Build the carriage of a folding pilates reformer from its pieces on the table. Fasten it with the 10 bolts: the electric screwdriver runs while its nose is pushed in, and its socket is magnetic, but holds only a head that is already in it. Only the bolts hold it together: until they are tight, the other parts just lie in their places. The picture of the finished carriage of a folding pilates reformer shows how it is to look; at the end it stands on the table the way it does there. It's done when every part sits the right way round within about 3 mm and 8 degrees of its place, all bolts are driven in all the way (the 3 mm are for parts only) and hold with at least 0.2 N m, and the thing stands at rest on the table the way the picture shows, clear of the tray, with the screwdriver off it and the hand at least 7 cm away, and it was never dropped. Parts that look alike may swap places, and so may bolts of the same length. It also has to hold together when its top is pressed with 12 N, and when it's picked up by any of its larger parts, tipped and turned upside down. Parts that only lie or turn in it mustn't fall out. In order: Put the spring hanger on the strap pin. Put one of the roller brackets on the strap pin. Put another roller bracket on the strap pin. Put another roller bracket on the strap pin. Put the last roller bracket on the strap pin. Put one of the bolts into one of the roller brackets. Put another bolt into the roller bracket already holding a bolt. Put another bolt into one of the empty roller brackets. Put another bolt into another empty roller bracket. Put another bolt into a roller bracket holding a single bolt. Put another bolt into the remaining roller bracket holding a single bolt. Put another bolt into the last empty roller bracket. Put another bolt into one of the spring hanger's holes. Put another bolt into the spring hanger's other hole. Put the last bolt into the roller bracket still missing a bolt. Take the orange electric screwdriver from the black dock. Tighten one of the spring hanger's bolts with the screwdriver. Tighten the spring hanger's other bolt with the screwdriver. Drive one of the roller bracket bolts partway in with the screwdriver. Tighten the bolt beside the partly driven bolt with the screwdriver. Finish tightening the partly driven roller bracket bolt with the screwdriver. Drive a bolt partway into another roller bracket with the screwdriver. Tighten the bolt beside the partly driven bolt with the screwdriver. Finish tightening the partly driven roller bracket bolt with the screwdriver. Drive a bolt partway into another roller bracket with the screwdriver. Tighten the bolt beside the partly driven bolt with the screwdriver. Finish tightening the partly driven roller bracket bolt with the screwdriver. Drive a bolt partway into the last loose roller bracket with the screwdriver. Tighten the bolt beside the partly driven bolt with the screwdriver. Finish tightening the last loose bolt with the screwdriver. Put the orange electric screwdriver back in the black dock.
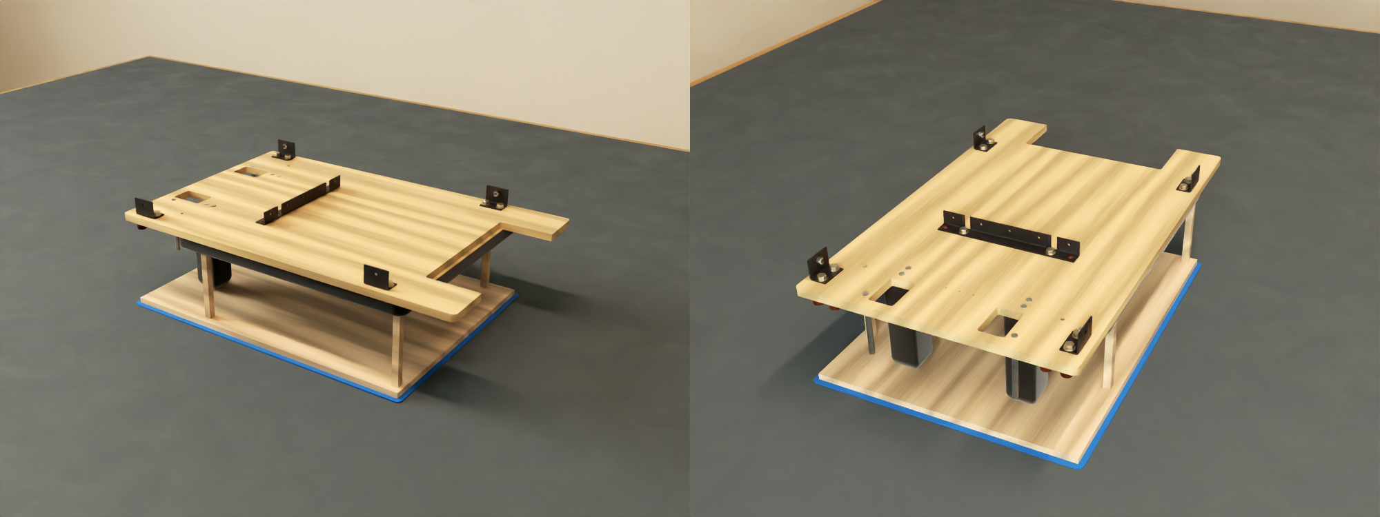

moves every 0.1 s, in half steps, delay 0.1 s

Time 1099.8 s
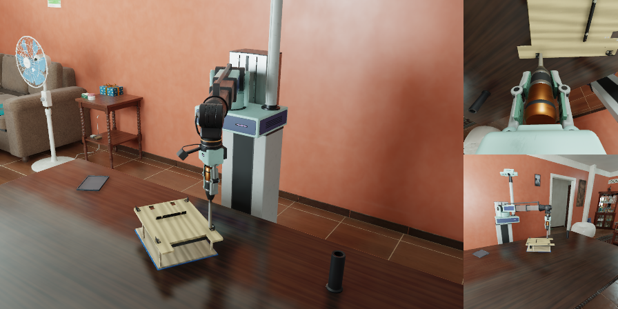C520 R484641562501600500455501589034e487585586

hold
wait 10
R500500500
R500502500
R500504500
R500504500
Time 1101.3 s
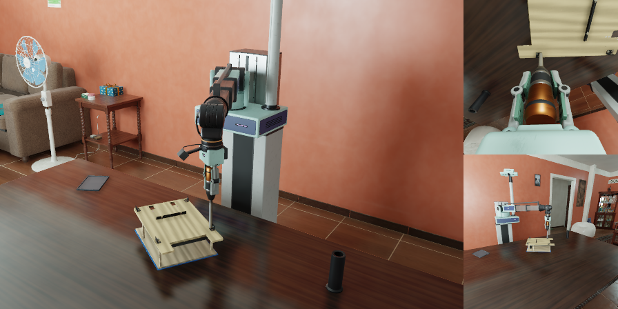C520 R485641562501600500455501589034e487585586

R500504500
R500504500
R500506500
R500508500
hold
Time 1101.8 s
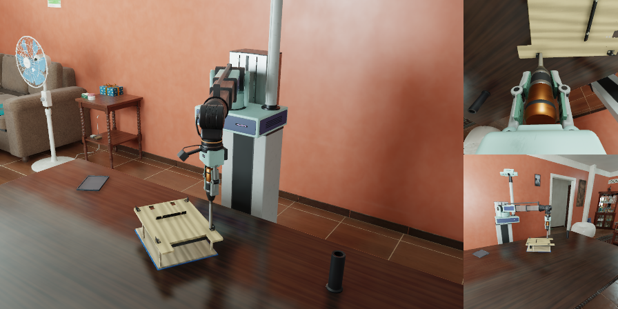C520 R485642562501600500455501589034e487586586

hold
hold
R500506500
hold
hold
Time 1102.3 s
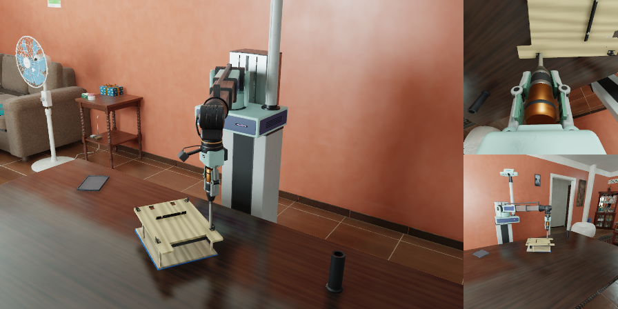C520 R485642562501600500455501589034e487586586

R500508500
hold
hold
hold
R500508500
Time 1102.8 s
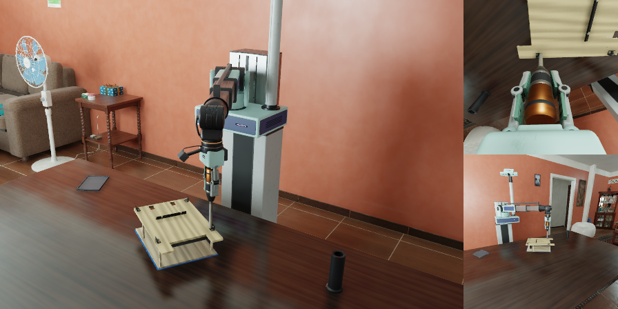C520 R485642562501600499455501589034e487586587

hold
hold
hold
R500508500
hold
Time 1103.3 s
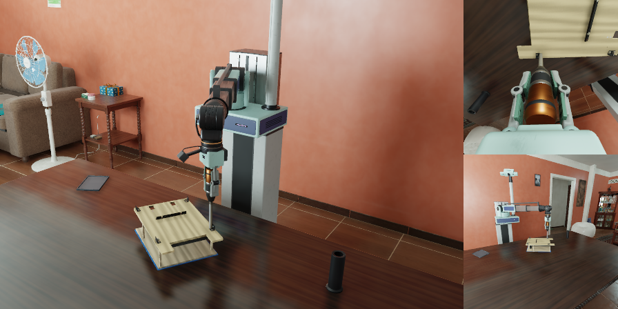C520 R485642562501600499455501589034e487586587

hold
R500508500
hold
hold
R500508500
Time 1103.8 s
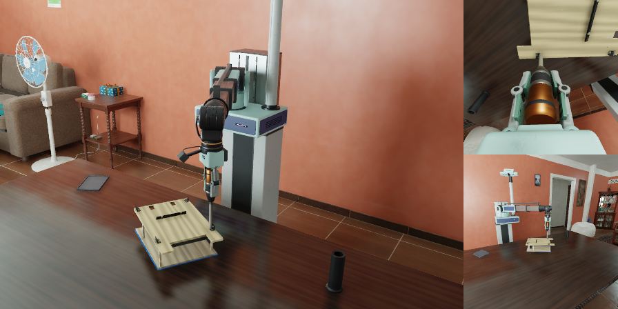C520 R485643562501600499455501589034e487586587

hold
hold
hold
hold
R500506500
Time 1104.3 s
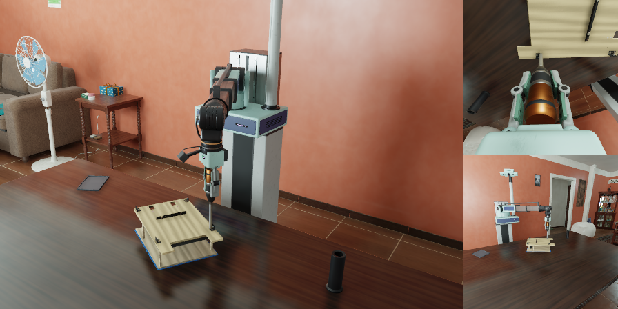C520 R485643562501600499455501589034e487587587

R500500500
R500496500
R500496500
hold
hold
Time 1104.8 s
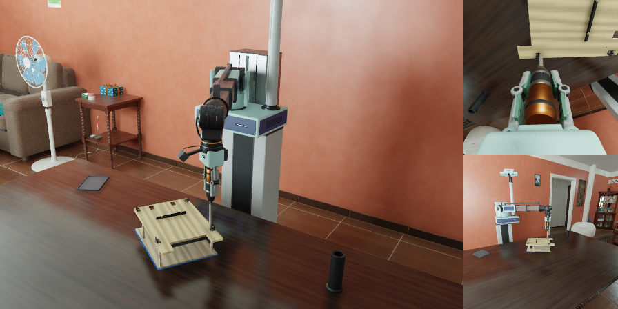C520 R485642562501600500455501589034e487586587

hold
hold
hold
hold
hold
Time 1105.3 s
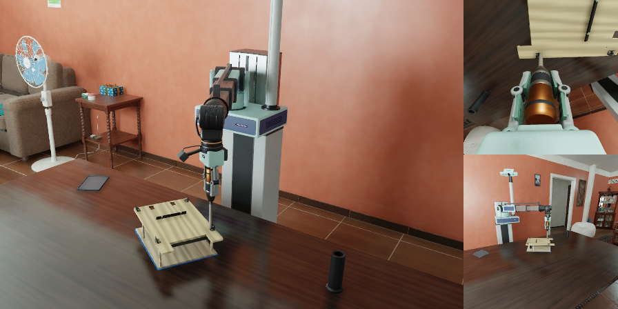C520 R485642562501600500455501589034e487586587

hold
hold
hold
hold
hold
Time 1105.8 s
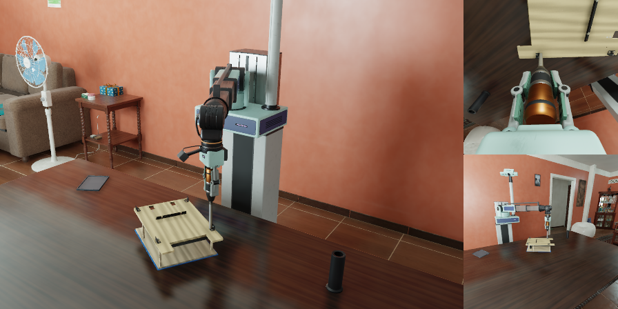C520 R485642562501600500455501589034e487586587

hold
hold
hold
hold
hold
